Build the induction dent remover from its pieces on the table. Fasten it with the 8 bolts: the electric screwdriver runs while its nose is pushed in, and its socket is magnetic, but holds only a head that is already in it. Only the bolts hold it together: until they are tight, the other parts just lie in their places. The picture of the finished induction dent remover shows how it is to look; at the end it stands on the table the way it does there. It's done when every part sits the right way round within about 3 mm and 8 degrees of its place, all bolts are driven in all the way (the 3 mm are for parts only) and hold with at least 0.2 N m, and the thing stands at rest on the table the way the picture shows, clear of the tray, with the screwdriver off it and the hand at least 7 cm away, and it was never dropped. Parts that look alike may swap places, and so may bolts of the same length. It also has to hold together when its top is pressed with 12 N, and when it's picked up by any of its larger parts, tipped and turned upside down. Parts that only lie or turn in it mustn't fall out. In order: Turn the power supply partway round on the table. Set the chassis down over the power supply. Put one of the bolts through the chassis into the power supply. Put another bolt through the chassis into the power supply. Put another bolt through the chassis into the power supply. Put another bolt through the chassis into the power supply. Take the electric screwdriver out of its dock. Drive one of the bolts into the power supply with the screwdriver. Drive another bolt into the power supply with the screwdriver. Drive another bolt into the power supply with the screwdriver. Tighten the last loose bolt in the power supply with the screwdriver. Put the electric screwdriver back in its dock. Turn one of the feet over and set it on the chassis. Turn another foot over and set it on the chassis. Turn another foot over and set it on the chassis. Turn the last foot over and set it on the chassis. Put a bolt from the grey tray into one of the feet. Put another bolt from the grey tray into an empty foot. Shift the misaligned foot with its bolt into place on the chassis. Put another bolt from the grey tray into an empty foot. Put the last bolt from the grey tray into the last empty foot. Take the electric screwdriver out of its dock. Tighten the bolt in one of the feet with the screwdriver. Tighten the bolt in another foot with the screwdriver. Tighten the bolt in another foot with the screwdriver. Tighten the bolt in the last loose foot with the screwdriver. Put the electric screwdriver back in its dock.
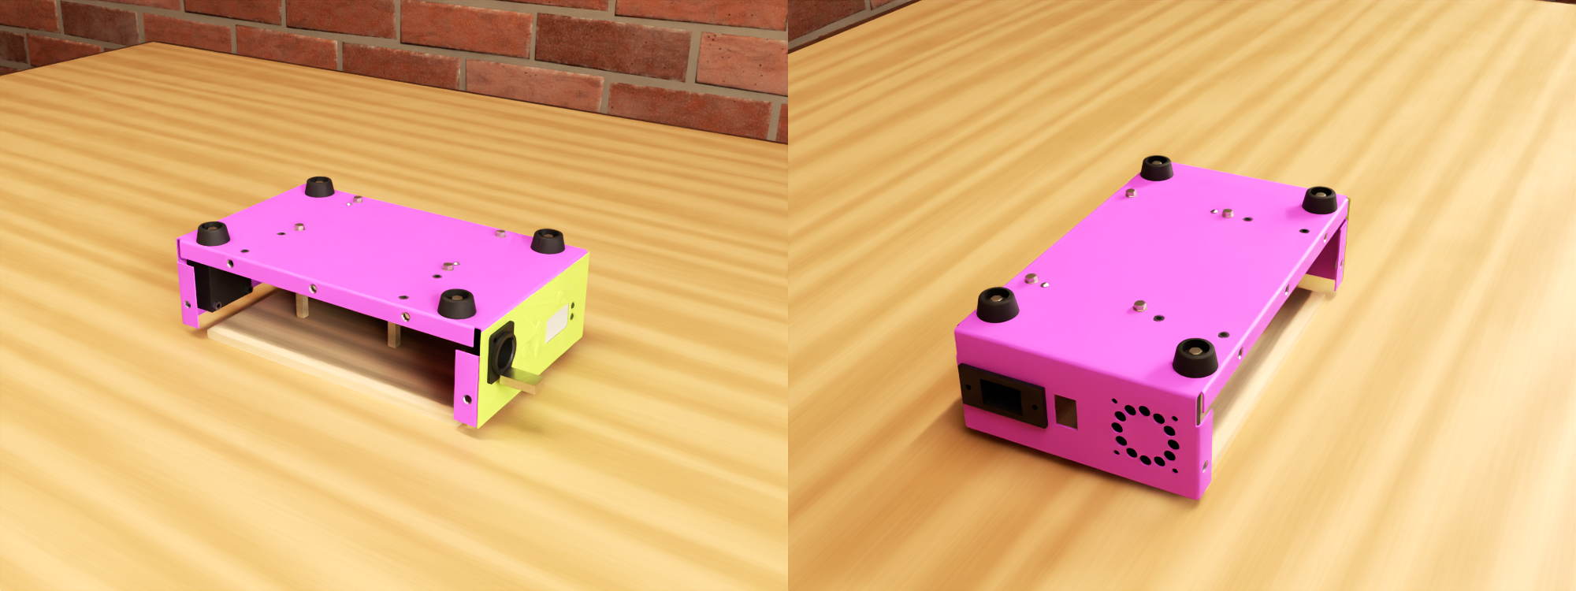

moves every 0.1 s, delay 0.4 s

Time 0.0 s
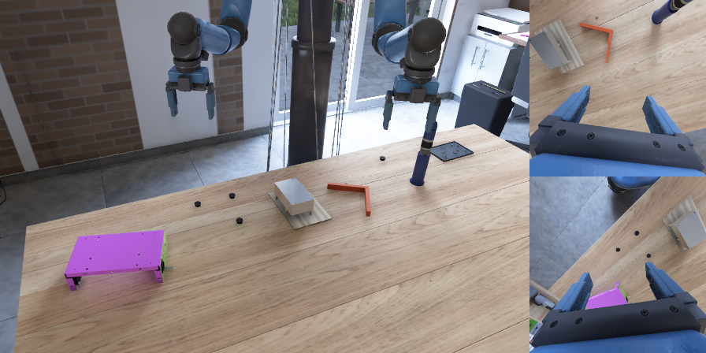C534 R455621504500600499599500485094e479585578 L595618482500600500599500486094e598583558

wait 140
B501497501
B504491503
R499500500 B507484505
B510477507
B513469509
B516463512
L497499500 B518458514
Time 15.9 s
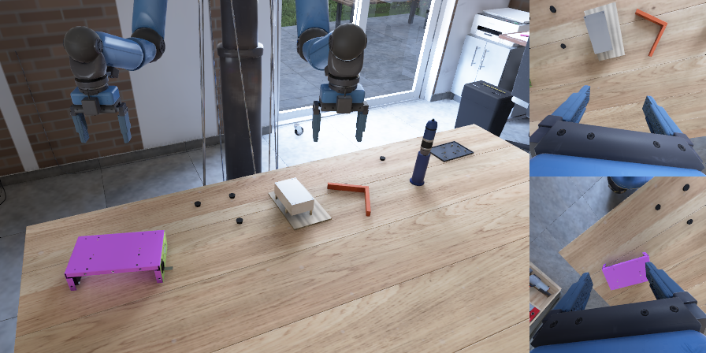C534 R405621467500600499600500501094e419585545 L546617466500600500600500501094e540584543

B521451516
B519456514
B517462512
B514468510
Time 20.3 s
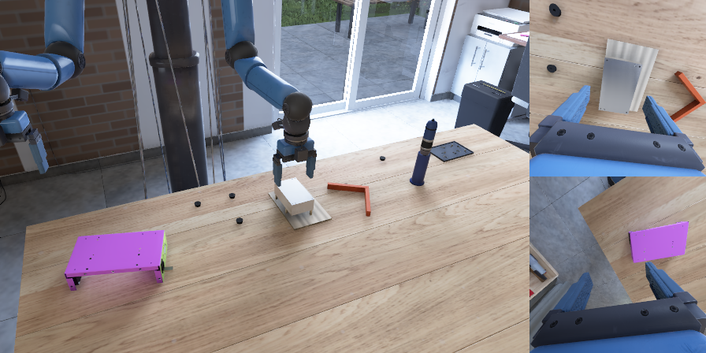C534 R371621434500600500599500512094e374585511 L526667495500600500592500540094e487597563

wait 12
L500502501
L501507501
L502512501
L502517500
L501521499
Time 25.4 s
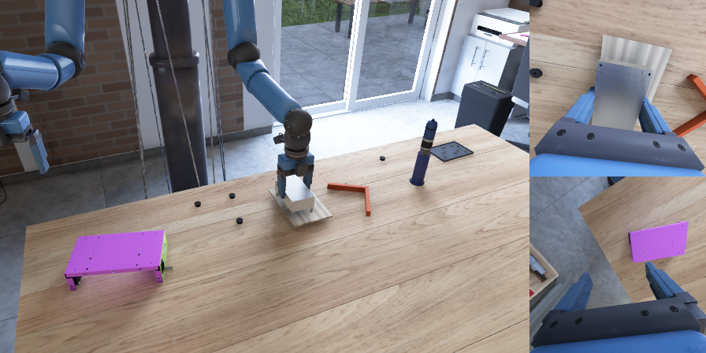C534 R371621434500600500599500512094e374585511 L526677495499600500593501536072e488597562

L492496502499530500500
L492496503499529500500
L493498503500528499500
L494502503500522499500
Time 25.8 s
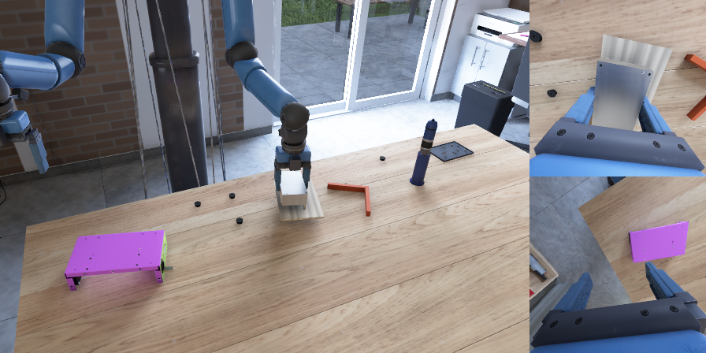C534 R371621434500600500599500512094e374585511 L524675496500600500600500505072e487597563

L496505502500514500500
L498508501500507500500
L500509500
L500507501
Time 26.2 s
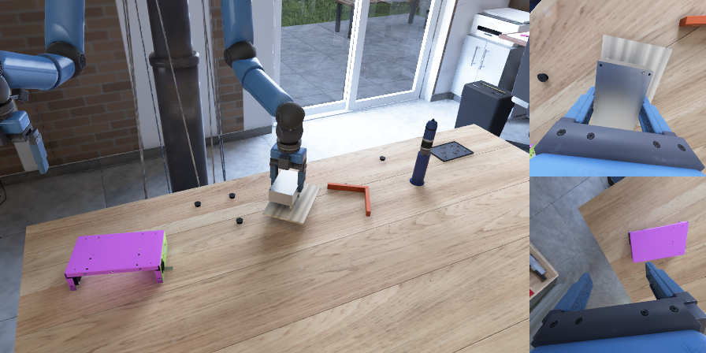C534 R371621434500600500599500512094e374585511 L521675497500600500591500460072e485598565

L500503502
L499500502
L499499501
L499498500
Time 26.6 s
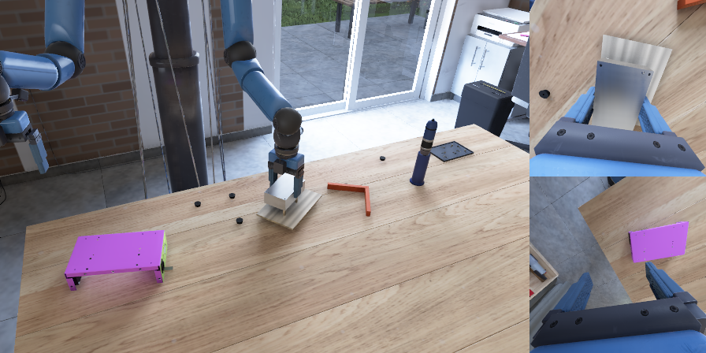C534 R371621434500600500599500512094e374585511 L520680497500600500585500447072e486597565

hold
hold
hold
hold
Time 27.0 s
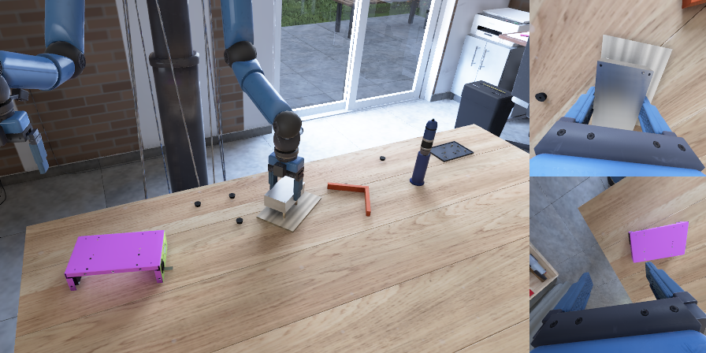C534 R371621434500600500599500512094e374585511 L520682498500600500585500448072e486597564

L500500500500500500522
hold
hold
hold
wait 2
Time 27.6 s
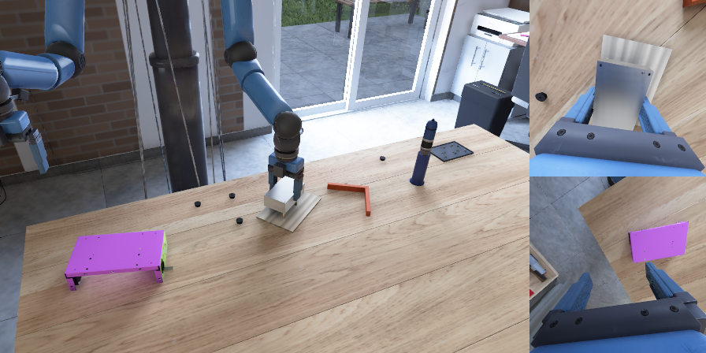C534 R371621434500600499599500512094e374585511 L520682498500600500585500448072e486597564

L499499501
L499495501
L499489500
L500482500
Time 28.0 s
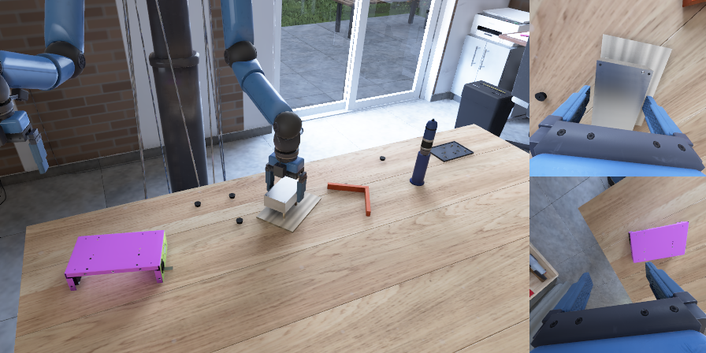C534 R371621434500600500599500512094e374585511 L520682498500600500585500448094e486597564

L500477501
L501475500
L501478499
L501484499
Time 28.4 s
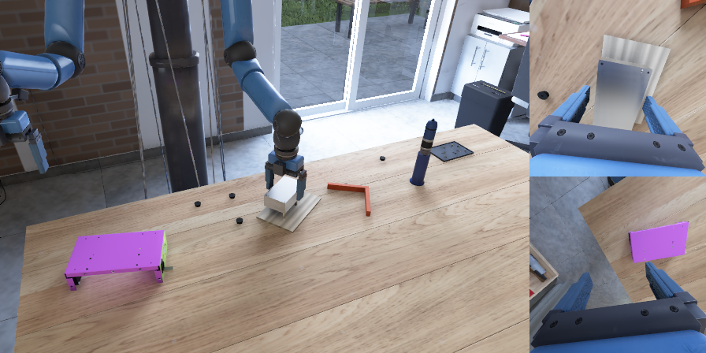C534 R371621434500600499599500512094e374585511 L520679497500600500585500448094e485598565

L500491500
L500496500
hold
hold
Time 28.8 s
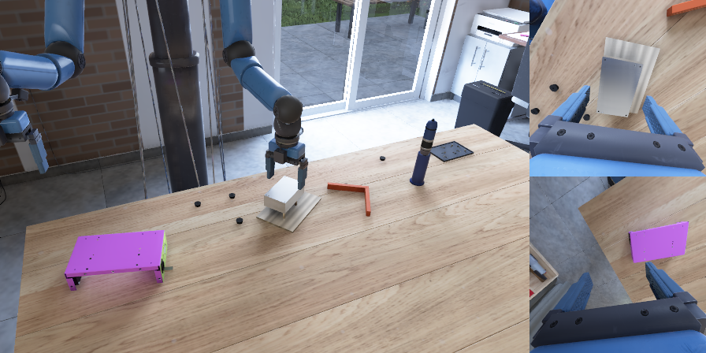C534 R371621434500600499599500512094e374585511 L520669497500600500585500448094e484598567

hold
hold
hold
hold
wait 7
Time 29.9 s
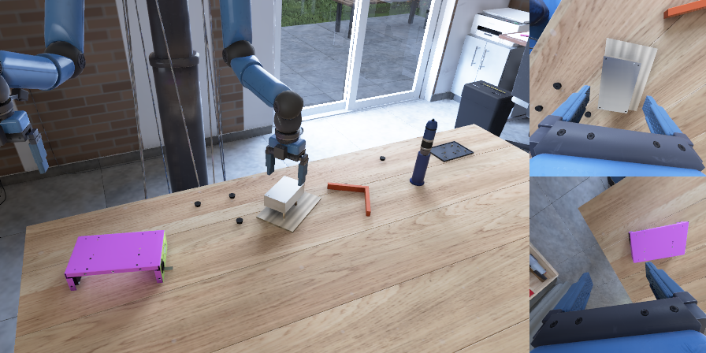C534 R371621434500600499599500512094e374585511 L520667497500600500585500448094e484598567

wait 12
L500498500
L500493500
L500485501
L499473501
L498464501
L499462500500501500500
L500467500
L501477500
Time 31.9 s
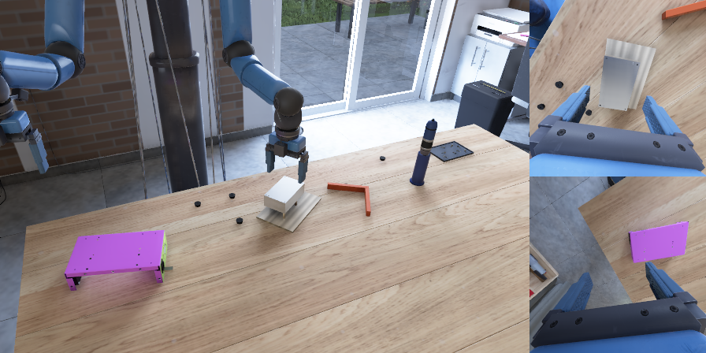C534 R371621434500600500599500512094e374585511 L520662498500600500585500448094e484598568

L502487500
L501494500
hold
hold
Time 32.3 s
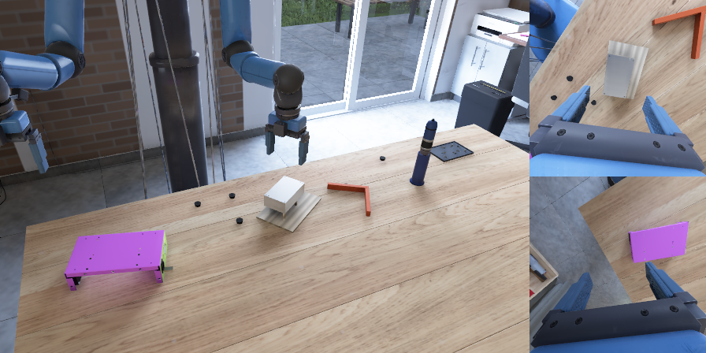C534 R371621434500600499599500512094e374585511 L520647498500600500585500447094e484598568

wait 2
B503498502
B507494505
B508493507
hold
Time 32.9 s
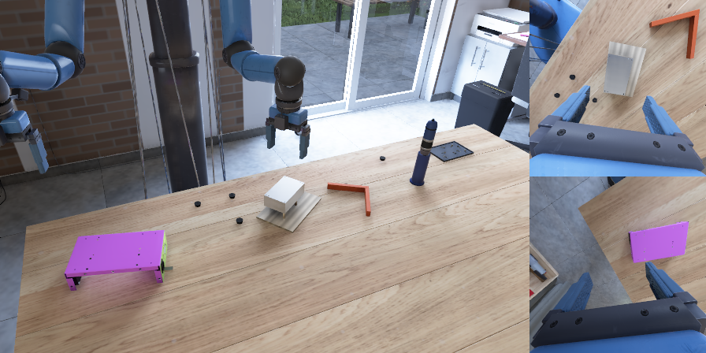C534 R371621434500600499599500512094e374585511 L520644498500600500585500447094e484598567

hold
hold
hold
hold
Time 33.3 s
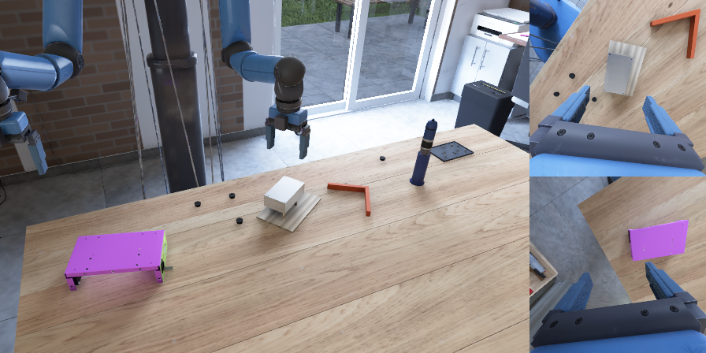C534 R372621431500600499599500514094e373585508 L520644497500600500586500448094e483598565

hold
hold
hold
hold
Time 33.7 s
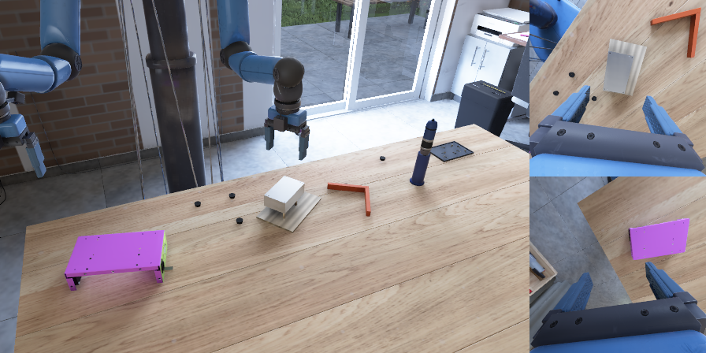C534 R371621430500600499599500514094e373585508 L520644496500600500586500448094e483598565

hold
hold
R501501501 L500501501
R500507500e500507500 L500507500e500507500
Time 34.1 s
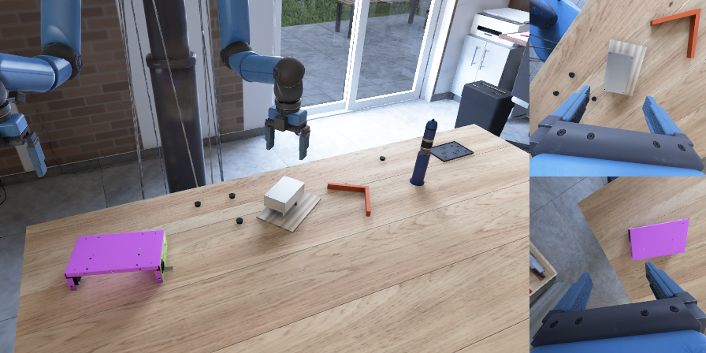C534 R371621430500600500599500514094e373585508 L520644496500600500586500448094e483598565

R499515500e500515500 L500514499e500515500
R499521500e500522500 L500520499e500522500
R500525499e500527499 L500525500e500527500
R500528500e500531499 L500529501e500531500
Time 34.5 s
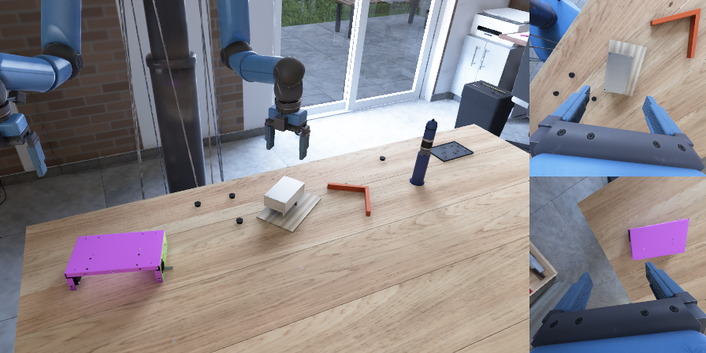C534 R372621431500600499599500514094e373586508 L520645496500600500586500448094e483599565

R500529501e500534499 L500530501e500534500
R500528500e500535498 L500528500e500536499
R500524500e500534496 L500524500e501536499
R500518500e500531496 L500519500e501534499
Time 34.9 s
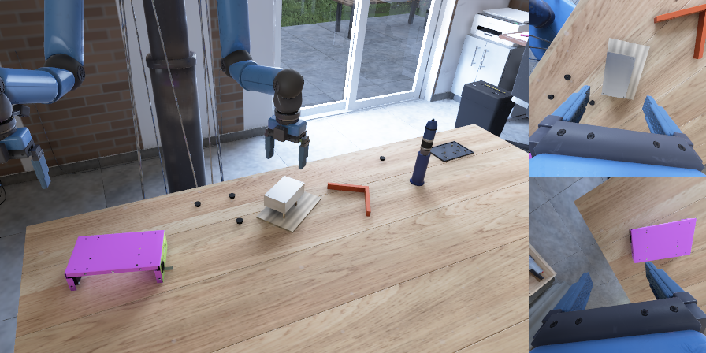C534 R371632430500600499599500514094e373596508 L520655496500600500586500448094e483608565

R500511500e500524496 L500512500e501527499
R500504500e500515496 Le501517499
hold
hold
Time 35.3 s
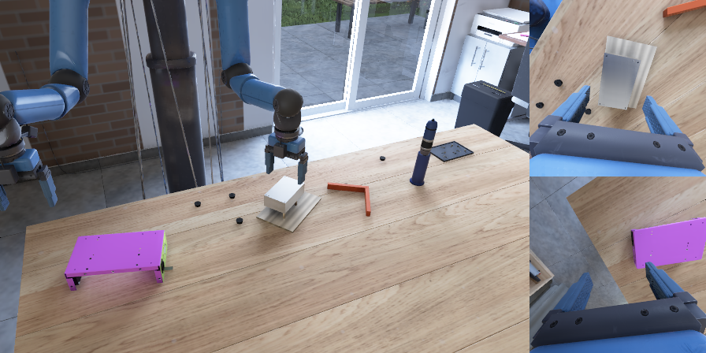C534 R371644431500600499599500514094e373606509 L520667496500600500586500448094e483618566

hold
R500501500
hold
hold
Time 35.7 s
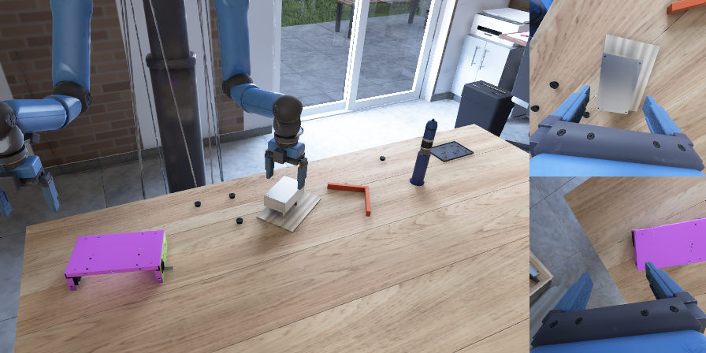C534 R371646430500600500599500514094e373610508 L520669496500600500586500448094e483623565

hold
L499500500
R500501501500502500500 L496500498500497500500
R500503501500506500481 L491500494500492500481
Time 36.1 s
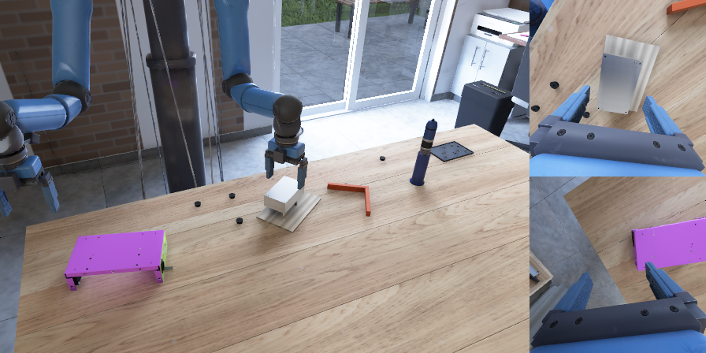C534 R371646430500600499599500514094e373610508 L520669496500600500586500448094e483623565

R501506500500511500500 L484499486501485500500
R502507499500516500460 L476498480501478501460
R502509498500520500460 L470500474501473501460
R502510498500522500460 L467501470501469500460
R502510499500523500460 L465498469500467500460
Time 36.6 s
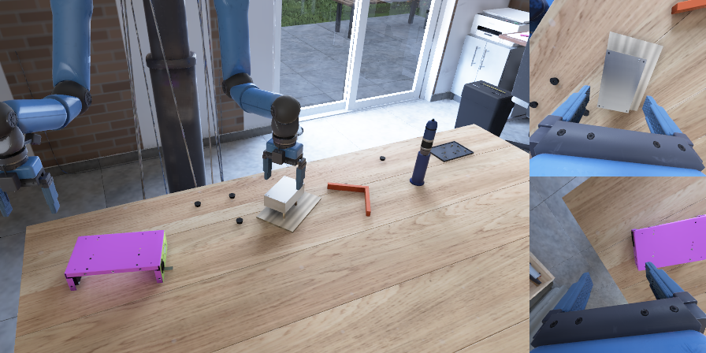C534 R371646431500600499600500509094e373610508 L518669495500600500589500454094e483623565

R502509498500524500464 L463496471500467500466
R502510499500524500500 L463496472501467501500
R502511499500523500500 L465497472501466501500
R503511499500523500500 L466498471500466500500
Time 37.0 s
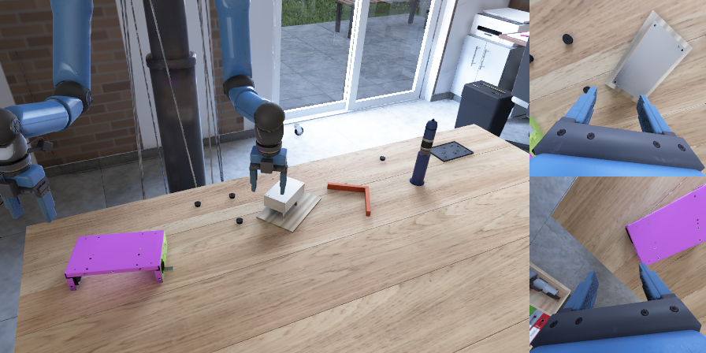C534 R372651430500600500597500476058e373610508 L503669481500600501600500499057e484622556

R503510498500523500500 L466499470500467500500
R502511498500523500500 L465498470500466500500
R502510498500524500500 L463496471500466500500
R503510499499524500500 L463496471500466499500
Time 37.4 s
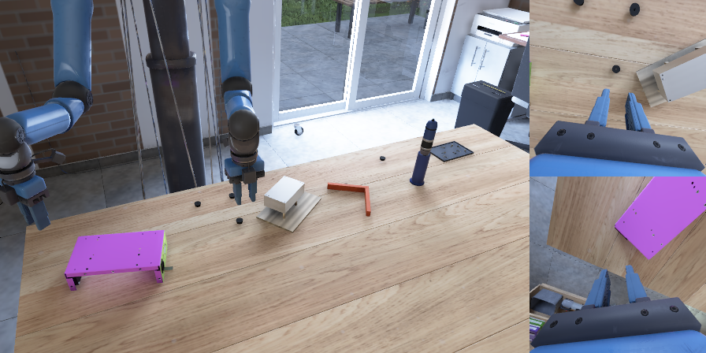C534 R373656429500600500582500442030e374610508 L487668468499600502587500549030e482619544

R504510499499523500500 L463497471499466499500
R504509499500522500500 L464497472499467500500
R503508500500522500500 L465498474499468500500
R505510500500519500500 L468501478499473500500
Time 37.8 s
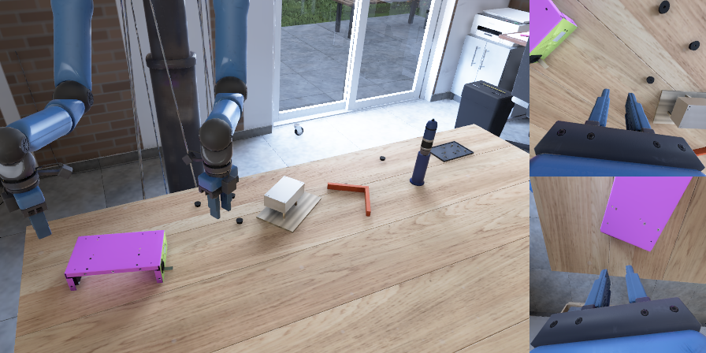C534 R374660429500600501559501419030e374610508 L474667456499600502557499582030e479616534

R507511500500514500500 L473504484499479500500
R510510500499509500500 L479506491499487500500
R511508502500504500500 L484506496499494500500
R510506502500501500500 L490505498
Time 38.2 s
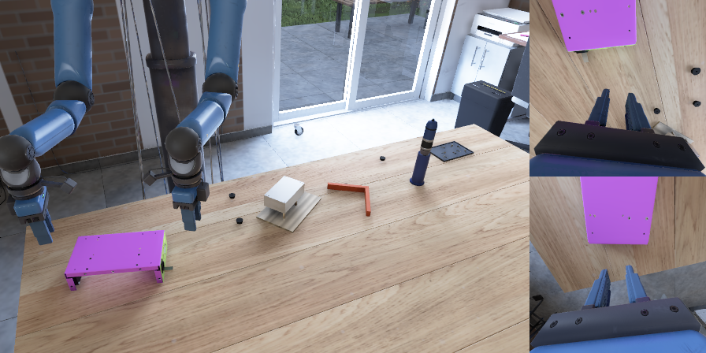C534 R375664428500600500527500404030e375610508 L458666442500600501510499600030e472609521

R507503501 L494503499
R503502501
hold
L500500500
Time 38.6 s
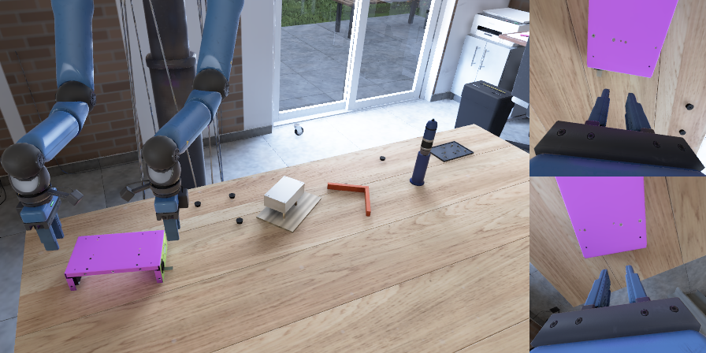C534 R379669429500600500512500401030e376610508 L448669437500600500488500599030e467604515

L500500500500499500500
hold
hold
hold
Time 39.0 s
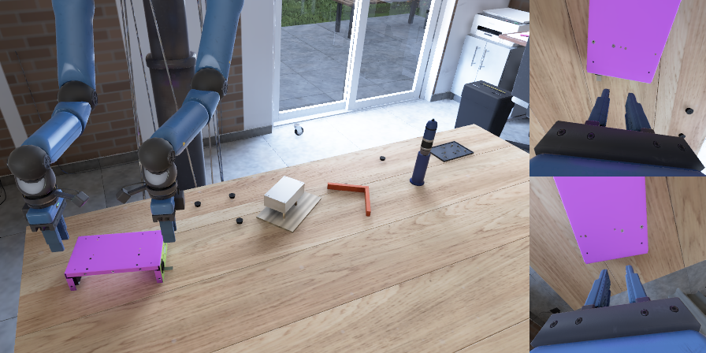C534 R381670429500600500512500401030e377611509 L446670437500600499488501599030e467603515

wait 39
R500500500 L500501500
R499505500 L498505500
R498511501 L497510500
R498517501 L498516500
R499521501 L498520500
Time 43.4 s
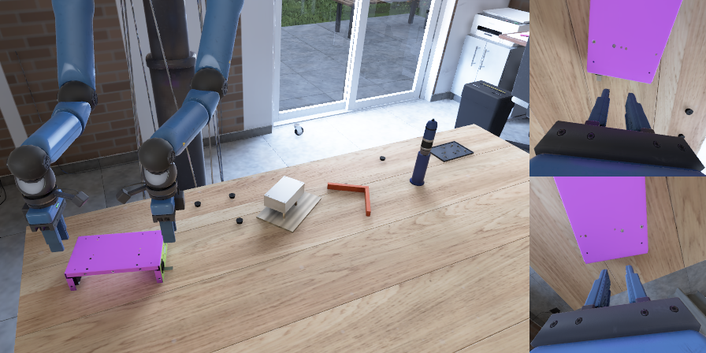C534 R381670429500600500512500401030e377611509 L446670437500600499487501599030e467603515

R500519500 L497519499
R501514500 L496515499
R503508500 L497509500
R504503500 L498503499
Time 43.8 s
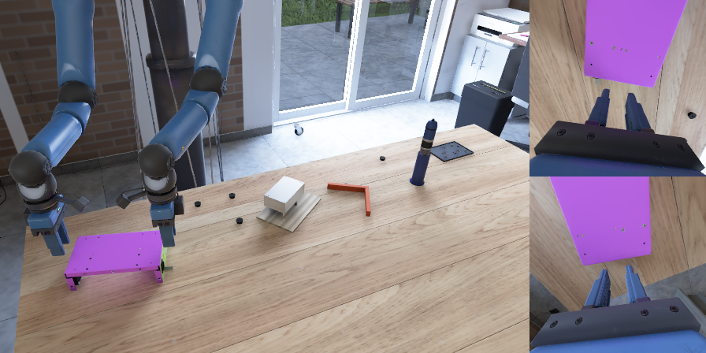C534 R381675429500600500512500401030e377611509 L446675437500600499487501599030e466602513

R503500500 L499500500
hold
R501500501
hold
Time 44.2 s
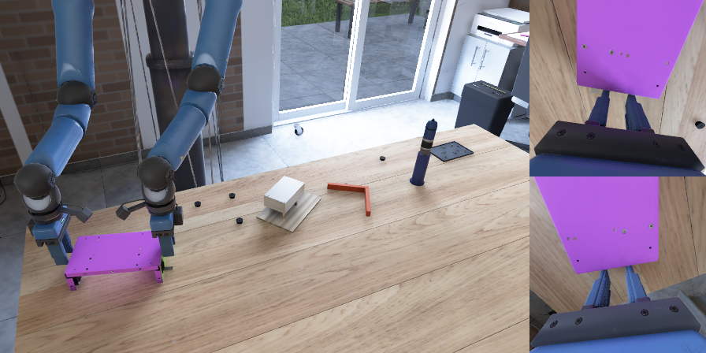C534 R381682429500600500512500401030e377610508 L444682436500600499487501599030e465599510

hold
hold
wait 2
R502500501 L498500500
R505500501 L496500500
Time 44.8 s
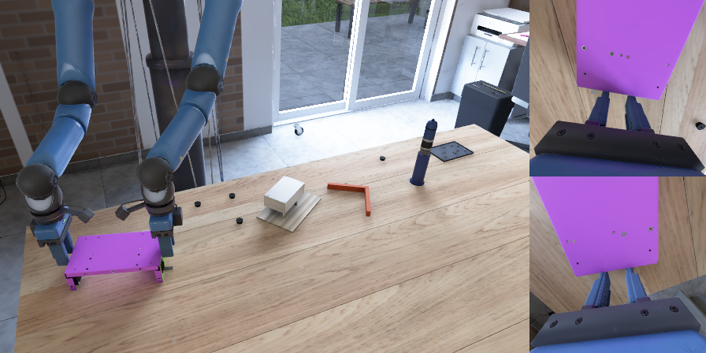C534 R382682429500600500512500401030e377610508 L444682436500600499487501599030e465600511

R508500501 L493500500
R509500501 L491500499
R510500502 L490500499
R511500502
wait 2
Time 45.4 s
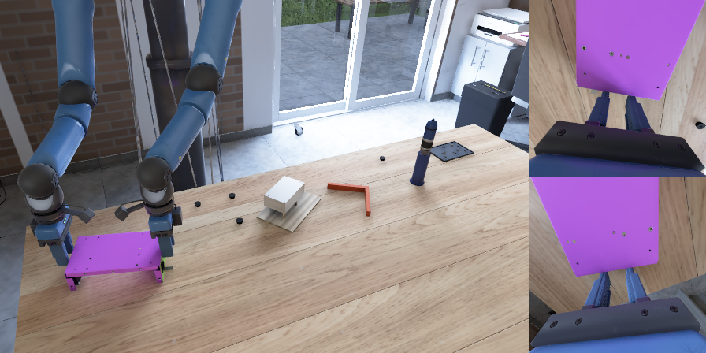C534 R382682429498600500512500401030e377610508 L444682436502600500487501599030e464599510

L489499499
hold
R511497501 L489496499
R511494501 L490493499
R511488501 L489487498
R511481502 L489480499
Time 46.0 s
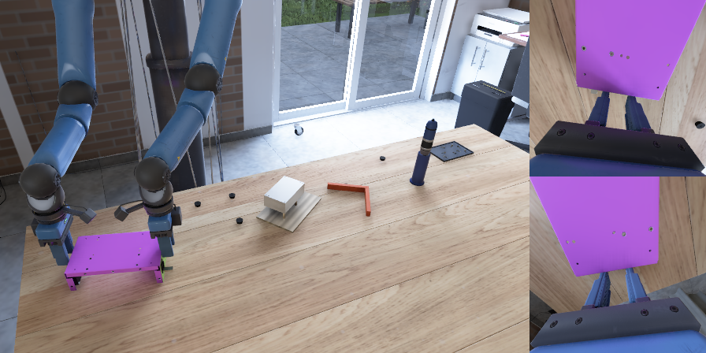C534 R382682429497600499512500401030e378610508 L444682436503600500487501599030e464599510

R511476502 L489474499
R511472501 L489469498
R510471501 L488468498
R510472501 L488470498
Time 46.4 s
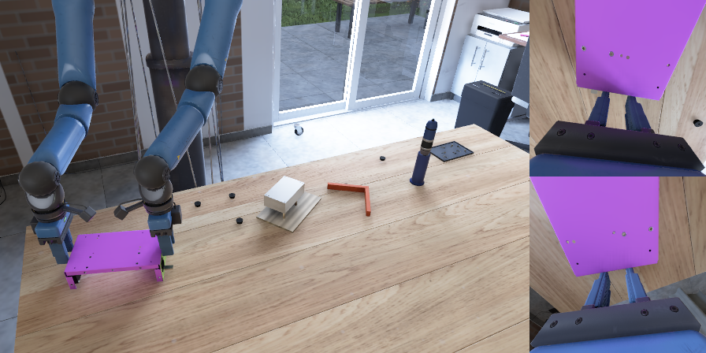C534 R382679429497600500512500401030e378610508 L444680436503600500487500599030e464600511

R511477501 L489475498
R511483501 L489481499
R511490501 L489488499
R511495501
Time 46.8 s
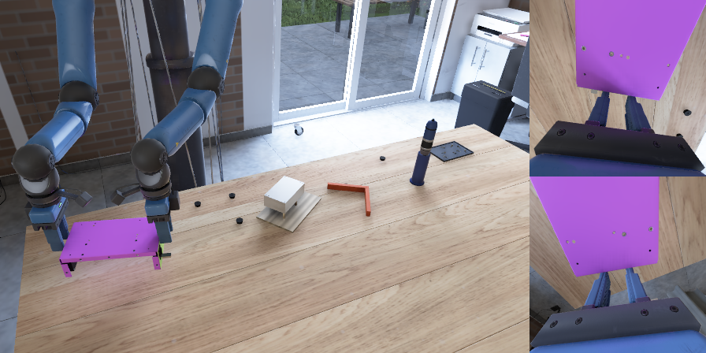C534 R382668429497600500512500401030e378611509 L444668437503600500487501599030e465602513

hold
hold
R510498501
hold
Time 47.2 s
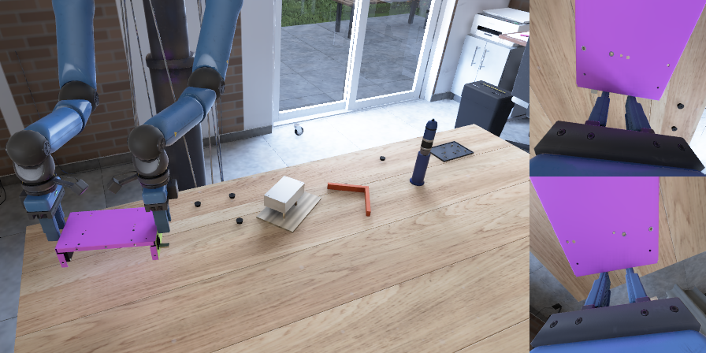C534 R382661429497600500512500401030e378610509 L444662437503600500487500599030e465602514

hold
hold
L489496498
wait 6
L489496499
R512498499500498497500 L489496500499498503500
R514498495500495497500 L490497501499496503500
R516497490500491497500 L491498504499492504500
R518498487501488496500 L491497507499488504500
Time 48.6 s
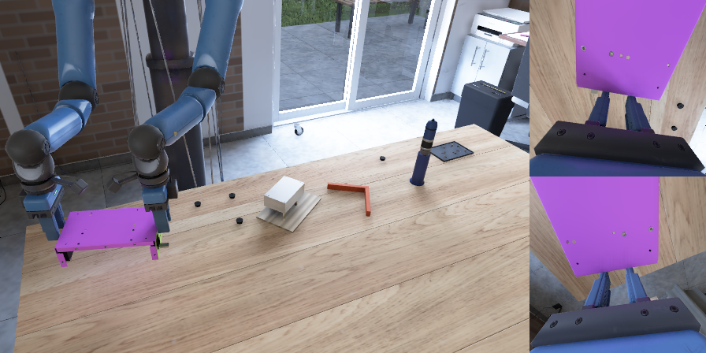C534 R382661429497600500512500401030e378610509 L444661436503600500487500599030e465602514

R520499485501486496500 L491495507499486503500
R522499485500485497500 L492494506498486503500
R523499485500484497500 L491495506498485503500
R524499485501484497500 L490495506498484503500
